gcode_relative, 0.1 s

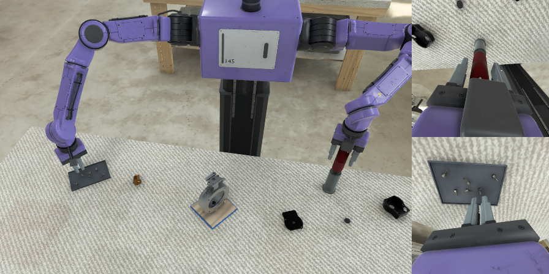R 411 -612 39, -4 -3 -100, 71 -71 0, 10. L 384 331 174, 0 -1 -100, -34 -94 1, 56. Camera 1136 -5 1008, -69 -10 -72, -12 99 -3

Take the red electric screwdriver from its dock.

G4 P0
